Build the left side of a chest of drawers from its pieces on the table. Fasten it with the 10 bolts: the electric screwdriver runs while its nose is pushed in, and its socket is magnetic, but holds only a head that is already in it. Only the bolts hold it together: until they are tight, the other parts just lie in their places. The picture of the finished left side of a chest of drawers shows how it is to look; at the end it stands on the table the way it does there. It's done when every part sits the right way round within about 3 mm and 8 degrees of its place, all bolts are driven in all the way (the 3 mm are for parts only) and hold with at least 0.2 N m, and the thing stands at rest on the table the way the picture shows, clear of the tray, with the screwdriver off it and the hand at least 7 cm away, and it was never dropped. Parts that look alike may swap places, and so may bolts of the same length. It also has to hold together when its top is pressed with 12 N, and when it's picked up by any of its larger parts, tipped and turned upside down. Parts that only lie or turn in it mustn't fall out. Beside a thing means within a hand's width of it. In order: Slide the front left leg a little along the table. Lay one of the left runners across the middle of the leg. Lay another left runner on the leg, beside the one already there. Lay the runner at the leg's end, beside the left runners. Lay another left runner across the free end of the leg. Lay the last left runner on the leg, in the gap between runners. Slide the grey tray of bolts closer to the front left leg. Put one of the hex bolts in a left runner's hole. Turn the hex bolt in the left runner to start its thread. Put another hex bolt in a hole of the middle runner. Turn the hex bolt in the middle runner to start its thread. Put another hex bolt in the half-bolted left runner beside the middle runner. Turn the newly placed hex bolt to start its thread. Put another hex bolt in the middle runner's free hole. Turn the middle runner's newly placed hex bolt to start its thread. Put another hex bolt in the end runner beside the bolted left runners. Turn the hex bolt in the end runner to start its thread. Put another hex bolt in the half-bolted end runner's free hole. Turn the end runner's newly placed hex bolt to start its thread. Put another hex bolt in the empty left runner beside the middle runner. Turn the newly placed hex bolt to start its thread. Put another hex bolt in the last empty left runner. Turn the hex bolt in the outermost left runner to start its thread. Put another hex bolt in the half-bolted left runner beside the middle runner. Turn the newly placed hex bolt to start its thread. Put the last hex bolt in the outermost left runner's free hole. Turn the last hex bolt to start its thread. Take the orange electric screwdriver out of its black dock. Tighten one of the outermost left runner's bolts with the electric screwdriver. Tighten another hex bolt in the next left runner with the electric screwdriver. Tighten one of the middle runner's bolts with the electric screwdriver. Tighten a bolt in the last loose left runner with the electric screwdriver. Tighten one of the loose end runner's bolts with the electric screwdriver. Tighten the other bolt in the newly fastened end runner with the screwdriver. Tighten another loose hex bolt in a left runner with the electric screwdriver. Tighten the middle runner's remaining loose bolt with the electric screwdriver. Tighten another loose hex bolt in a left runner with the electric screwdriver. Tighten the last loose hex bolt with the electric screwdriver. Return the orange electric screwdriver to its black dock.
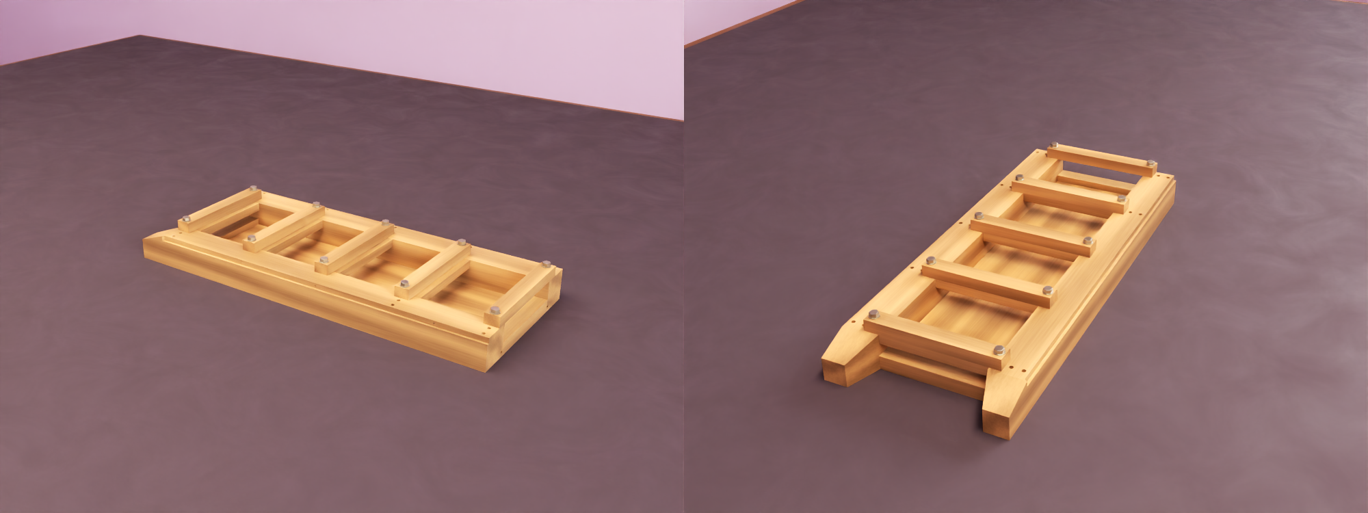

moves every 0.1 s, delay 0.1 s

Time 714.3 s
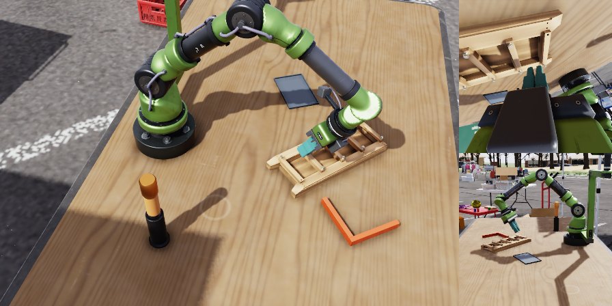C548 R552703434457587526429485432006e514614444

R502508466515486492500
R501509475510490494500
R500509485506494496500
R500507493503497498500
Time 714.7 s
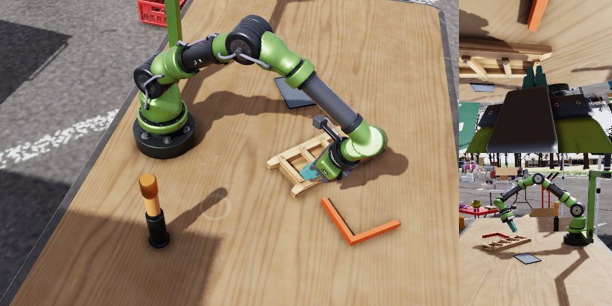C548 R552707422461585534440504420006e515620434

R500505498501499499500
hold
hold
hold
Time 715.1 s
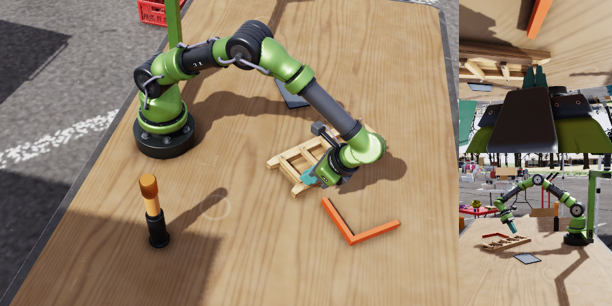C548 R552708422461586534441505420006e515621433

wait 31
R500501501
R500502501
R500502501
R500503501
R500504501
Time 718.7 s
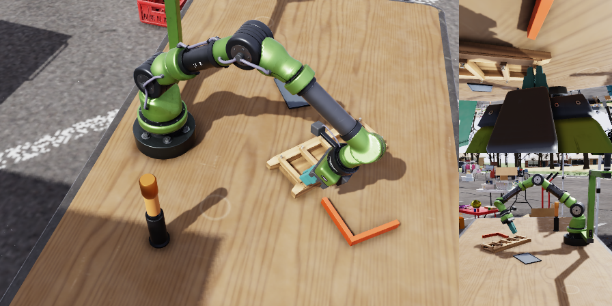C548 R552709422461586534441505420006e515621434

R500504500
hold
R500501500
R500501500
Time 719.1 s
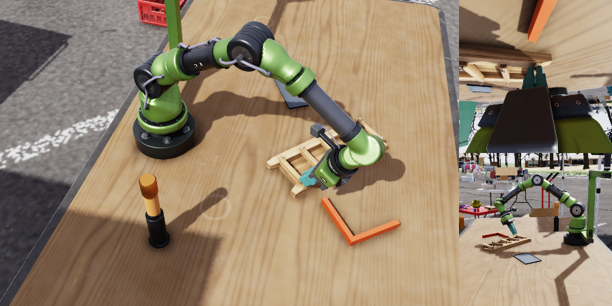C548 R552710422461585534441505420006e515622433

hold
hold
hold
hold
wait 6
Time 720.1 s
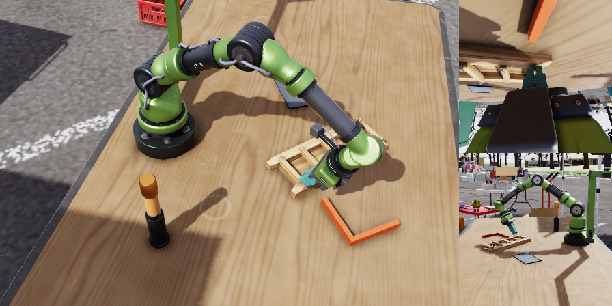C548 R552710422461586534441505420006e515622433

hold
hold
hold
hold
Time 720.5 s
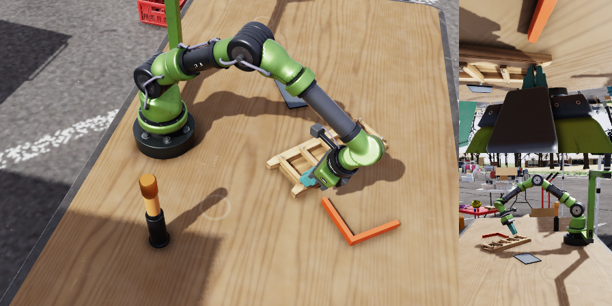C548 R552710422461586534441505420006e515622433

hold
hold
hold
hold
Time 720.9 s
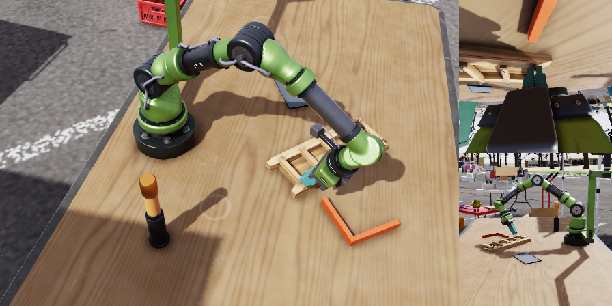C548 R552710422461586534441505420006e515622433

hold
hold
hold
hold
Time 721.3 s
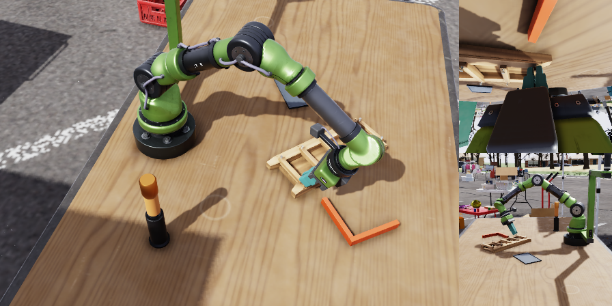C548 R552710422461586534441505420006e515622433

hold
R500501501
R501503501
R501503501
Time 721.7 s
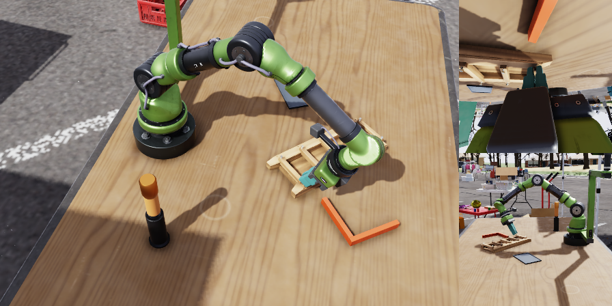C548 R553711422461585534441505420006e516622433

R500503500
R500503500
hold
hold
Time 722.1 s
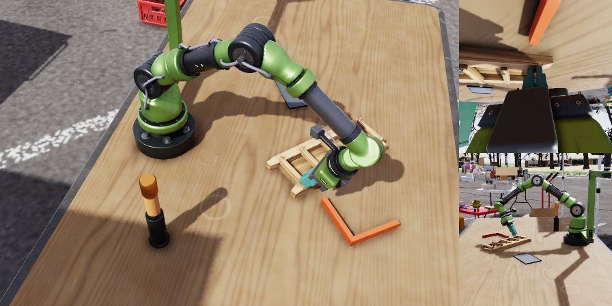C548 R553712422461585535441505420006e516622433

hold
hold
hold
Re502500503
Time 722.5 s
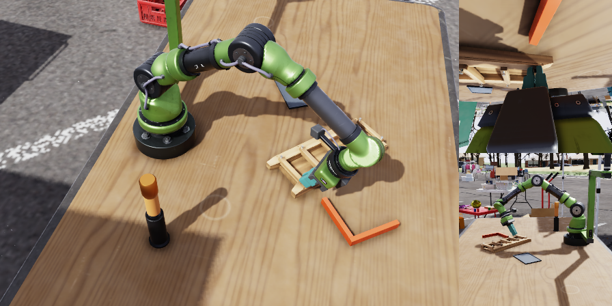C548 R553712422461585535441505420006e516622433

hold
R500502500
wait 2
R500500500
R500499499
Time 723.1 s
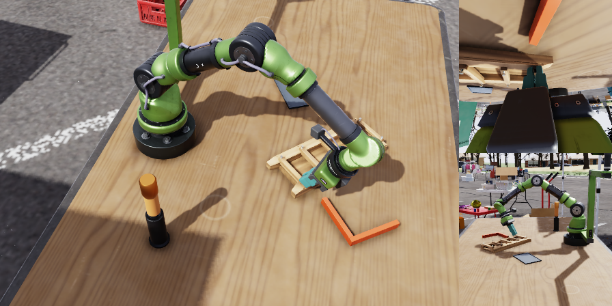C548 R553712422461585535440505420006e516622434

R499499499
hold
hold
R499501500
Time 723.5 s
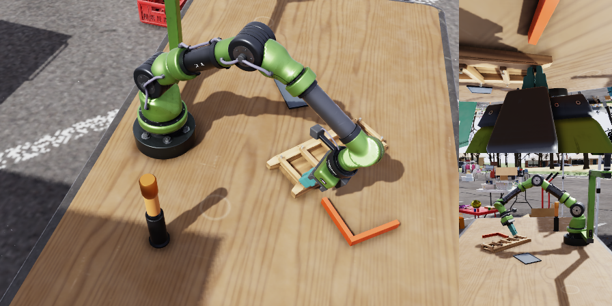C548 R552711422461586534441505420006e516622434

R500502500
hold
R500501500
hold
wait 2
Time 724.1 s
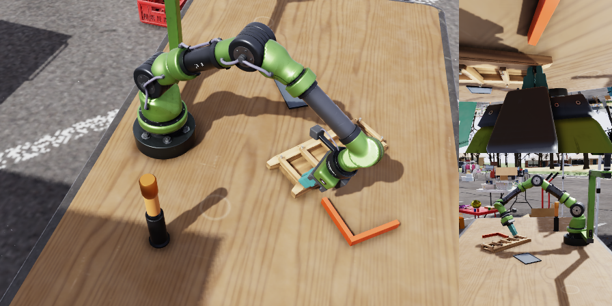C548 R552712422461585535441505420006e516622434

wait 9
R500501500500500500516
hold
hold
hold
hold
hold
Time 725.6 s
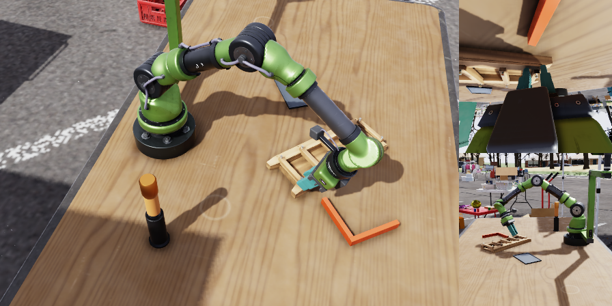C548 R552712422461585535441505420022e516622434

hold
R500498499
R500495499
R500492500500499499500
R499489500501498499500
